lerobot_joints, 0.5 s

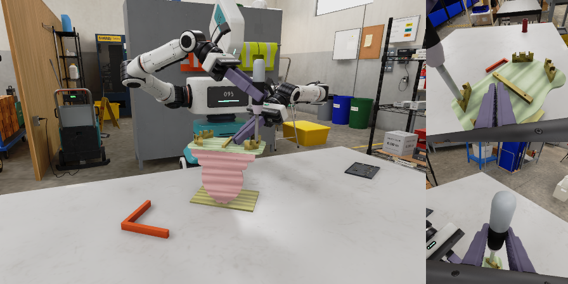R joints 116 38 -92 78 -69 52 -4, 656 -92 334, 58 59 -56, 70 -71 -1, 32. L joints 95 20 -88 79 -71 36 -18, 593 -130 195, 30 -82 -49, -94 -34 0, 4. Torso joints 206. Base. Camera 1328 -427 409, -92 27 -27, 29 96 0
{"right_j1.pos": 116.1, "right_j2.pos": 38.2, "right_j3.pos": -92.4, "right_j4.pos": 77.7, "right_j5.pos": -69.0, "right_j6.pos": 52.0, "right_j7.pos": -3.7, "right_grip.pos": 25, "left_j1.pos": 94.6, "left_j2.pos": 20.1, "left_j3.pos": -87.5, "left_j4.pos": 79.3, "left_j5.pos": -70.6, "left_j6.pos": 35.7, "left_j7.pos": -18.2, "left_grip.pos": 3, "t1.pos": 206.5, "forward.pos": 0.0, "left.pos": 0.0, "turn_left.pos": 0.0}

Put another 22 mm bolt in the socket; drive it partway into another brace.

{"right_j1.pos": 115.4, "right_j2.pos": 38.5, "right_j3.pos": -92.6, "right_j4.pos": 78.3, "right_j5.pos": -69.4, "right_j6.pos": 51.4, "right_j7.pos": -3.6, "right_grip.pos": 0, "left_j1.pos": 94.6, "left_j2.pos": 19.8, "left_j3.pos": -87.7, "left_j4.pos": 78.9, "left_j5.pos": -70.6, "left_j6.pos": 36.1, "left_j7.pos": -18.2, "left_grip.pos": 5, "t1.pos": 206.3, "forward.pos": 0.0, "left.pos": 0.0, "turn_left.pos": 0.0}
